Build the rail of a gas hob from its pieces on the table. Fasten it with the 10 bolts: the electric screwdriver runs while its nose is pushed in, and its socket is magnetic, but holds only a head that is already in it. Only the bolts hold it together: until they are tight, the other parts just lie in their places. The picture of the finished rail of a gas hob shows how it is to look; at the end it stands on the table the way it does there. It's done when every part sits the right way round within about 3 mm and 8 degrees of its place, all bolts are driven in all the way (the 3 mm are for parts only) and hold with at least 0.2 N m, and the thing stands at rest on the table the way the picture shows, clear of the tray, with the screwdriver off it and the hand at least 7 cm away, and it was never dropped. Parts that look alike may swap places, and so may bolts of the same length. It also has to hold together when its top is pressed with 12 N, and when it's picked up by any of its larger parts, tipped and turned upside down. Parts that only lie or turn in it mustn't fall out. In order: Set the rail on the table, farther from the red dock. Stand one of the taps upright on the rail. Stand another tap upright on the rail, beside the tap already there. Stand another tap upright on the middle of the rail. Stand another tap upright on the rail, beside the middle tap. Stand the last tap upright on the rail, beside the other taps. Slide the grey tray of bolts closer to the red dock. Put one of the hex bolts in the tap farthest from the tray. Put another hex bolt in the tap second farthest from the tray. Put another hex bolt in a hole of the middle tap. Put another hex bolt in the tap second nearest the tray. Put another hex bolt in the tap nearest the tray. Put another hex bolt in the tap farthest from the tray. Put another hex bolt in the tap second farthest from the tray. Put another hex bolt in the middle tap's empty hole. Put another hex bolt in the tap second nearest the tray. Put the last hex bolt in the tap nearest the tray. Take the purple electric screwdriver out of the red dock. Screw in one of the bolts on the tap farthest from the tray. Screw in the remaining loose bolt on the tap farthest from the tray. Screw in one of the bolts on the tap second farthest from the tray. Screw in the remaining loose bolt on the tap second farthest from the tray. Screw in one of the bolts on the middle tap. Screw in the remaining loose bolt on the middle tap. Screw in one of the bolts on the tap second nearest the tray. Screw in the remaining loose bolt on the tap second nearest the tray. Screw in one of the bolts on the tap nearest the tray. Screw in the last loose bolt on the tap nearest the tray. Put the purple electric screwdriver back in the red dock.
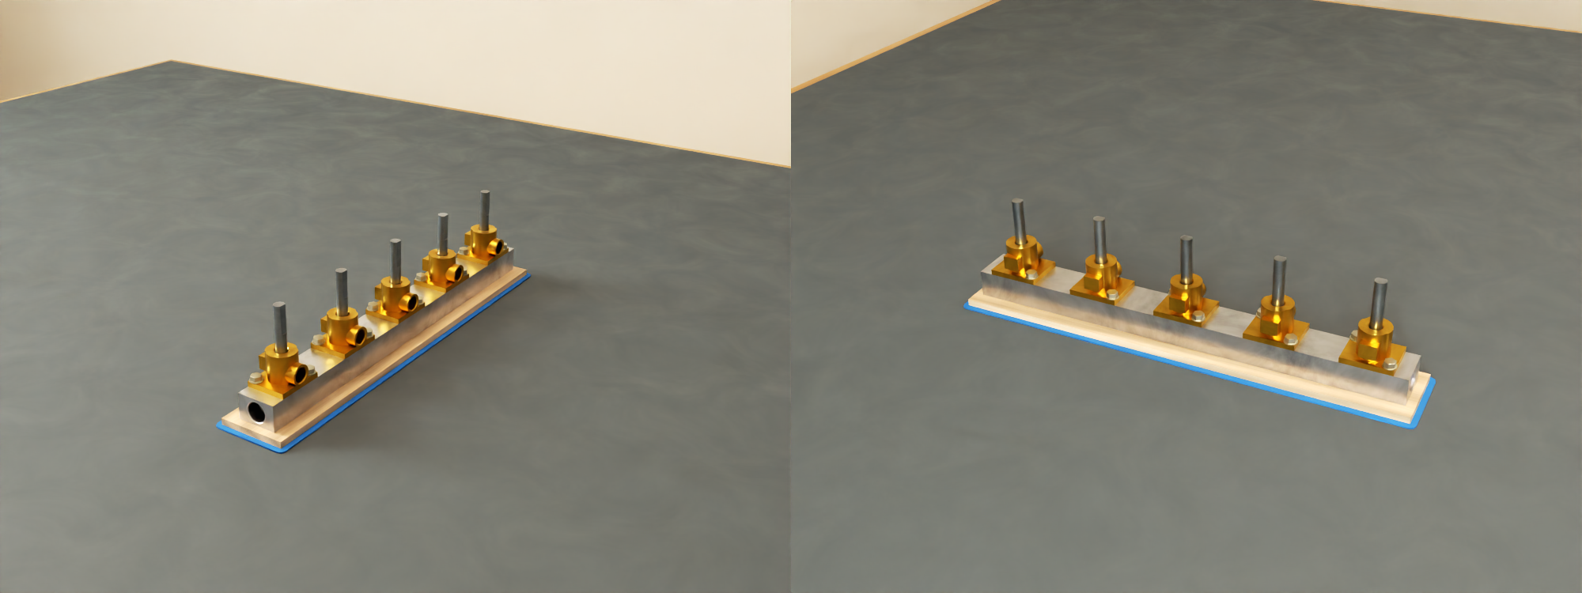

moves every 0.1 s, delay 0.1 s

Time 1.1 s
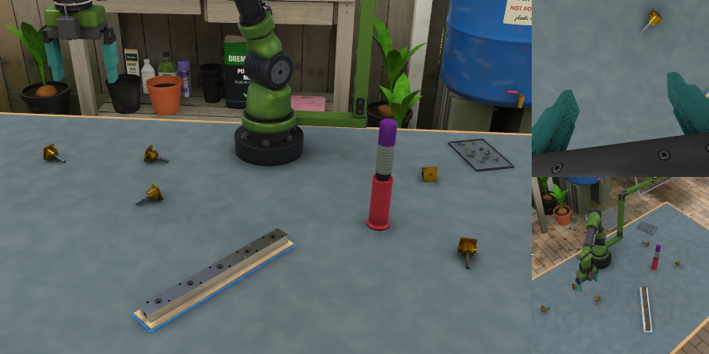C530 R413598512500600500599500489094e476542558

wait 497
R502502498500498500500
R505504495500496500460
R510508491500490500460
R516513486500484500460
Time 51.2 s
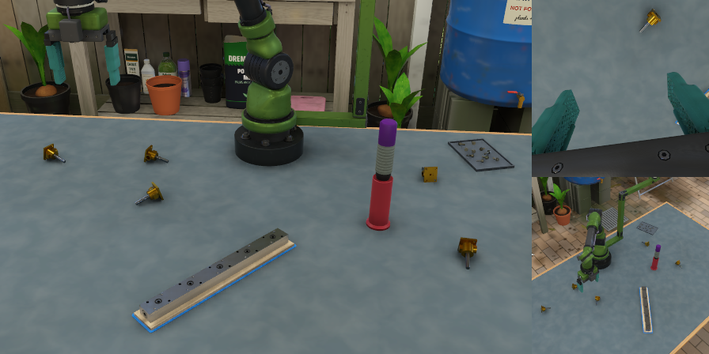C530 R415600511500600500600500493094e476542558

R522517480500477500500
R527520474500472500460
R530523472500468500500
R531526472500466500500
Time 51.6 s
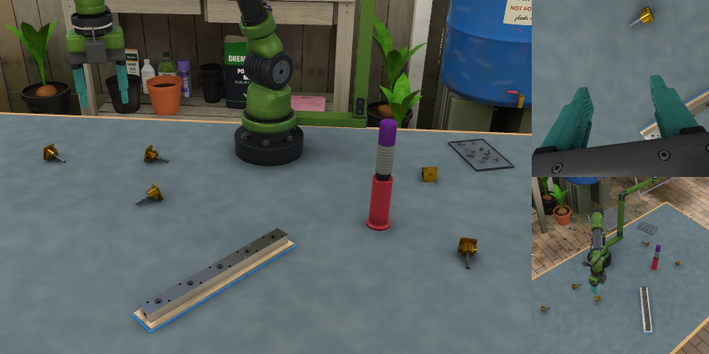C530 R425607501500600500596500530054e478542557

R532527471500465500500
R532526469500465500500
R531525469499466500500
R531525469499466500500
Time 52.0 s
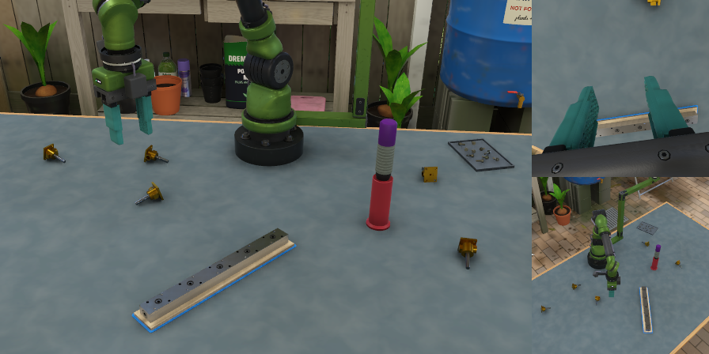C530 R439619488500600500568500573050e479543553

R531525469500465500500
R530525469500465500500
R530526469500466500500
R530527469500466500500
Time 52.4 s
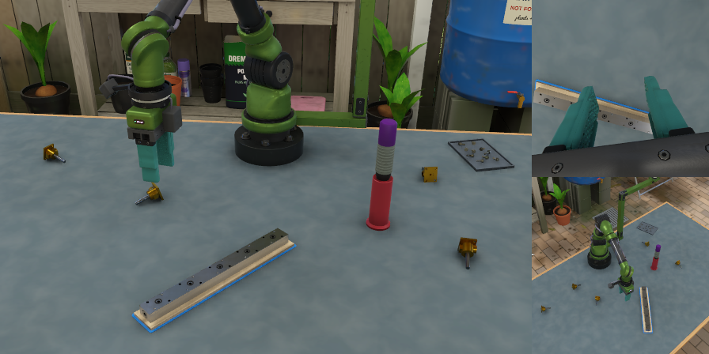C530 R452630475500600500522500598050e477546545

R530528471499466499500
R530529473499466499500
R531531475500466500500
R531531476500467500500
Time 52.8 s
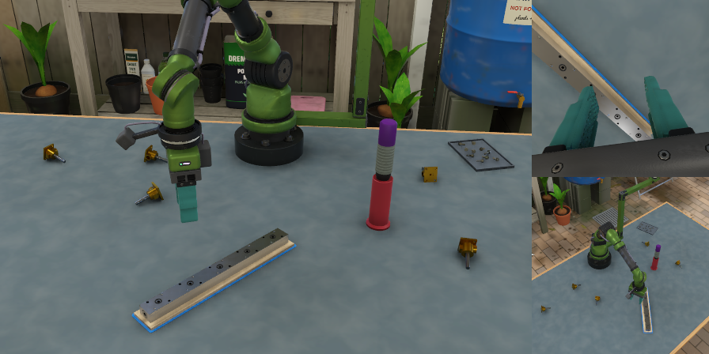C530 R465642463500600500471500596050e475553535

R526530478499471500500
R521527480499477500500
R515522485499484500500
R510517491499490500500
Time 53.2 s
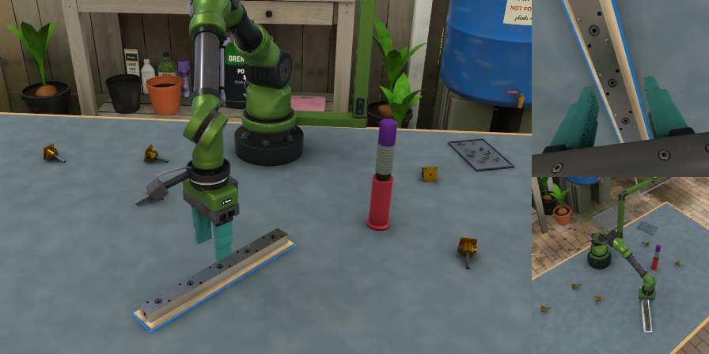C530 R475655454500600500436500577050e475562524

R504509496500495500500
R501503499
hold
hold
hold
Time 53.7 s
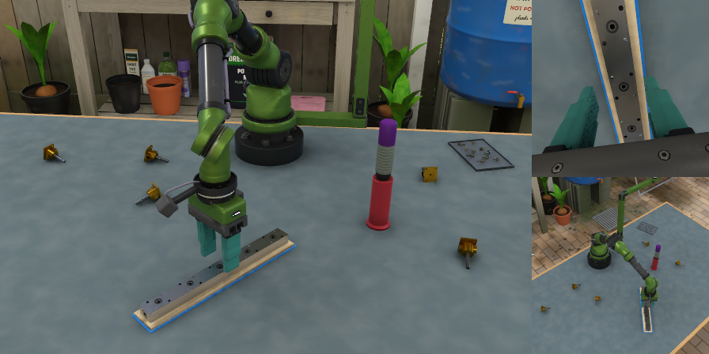C530 R477658452500600500431500572050e475565521

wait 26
R500501500
R499504501
R499508503
R499513503500501500500
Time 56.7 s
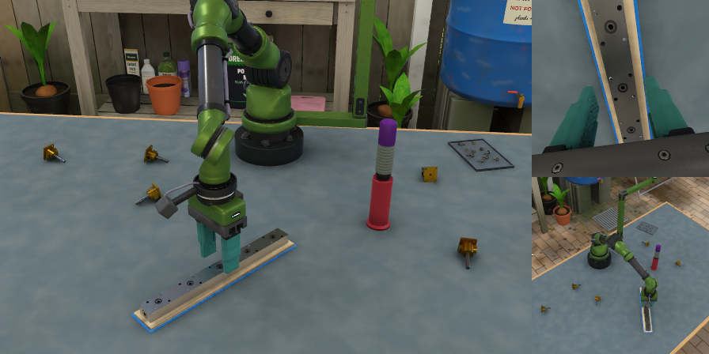C530 R477659452500600500431500572050e474565521

R499516502
R500514501
R501510500
hold
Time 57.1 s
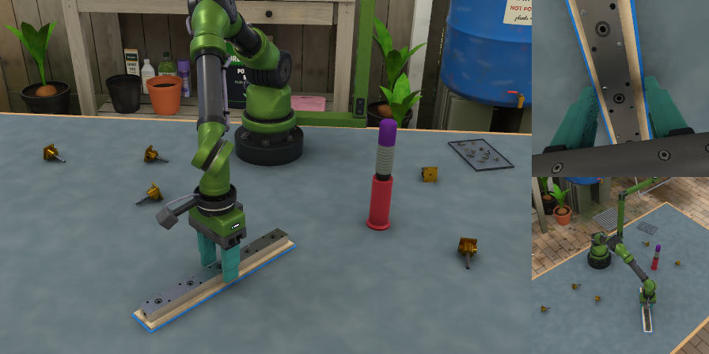C530 R477665453500600500432500573050e474567519

hold
R500499500499500500460
R500500500499500500460
R500500500500500500460
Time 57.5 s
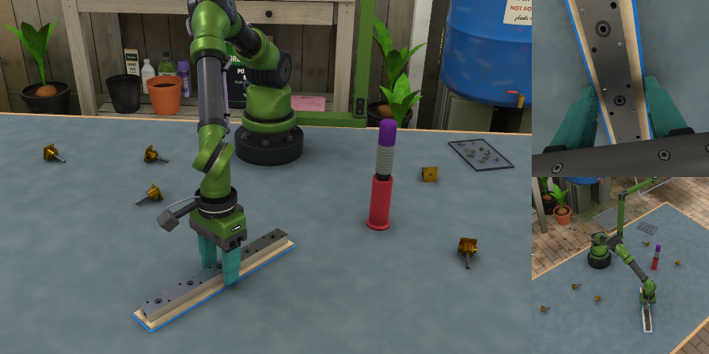C530 R477666453500600500432500573050e474568519

R500500499500500500460
R500500499500500500467
R499500500
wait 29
R499499500
R499498500
R498495501
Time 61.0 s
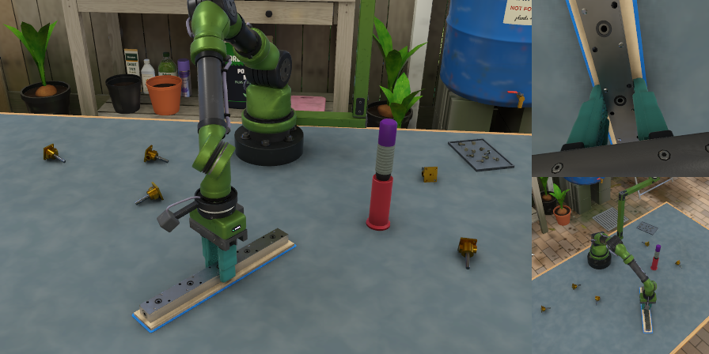C530 R477666453500600500431500573029e474568519

R496491503500502500500
R493489508500504500500
R492487512500507500500
R488488518500511500500
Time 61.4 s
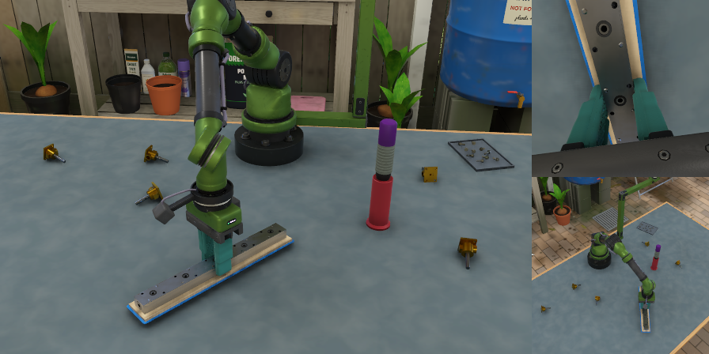C530 R475663455500600500434500576029e473566521

R483489523500514500500
R480492528500517500500
R480494531500518500500
R480497532500519500500
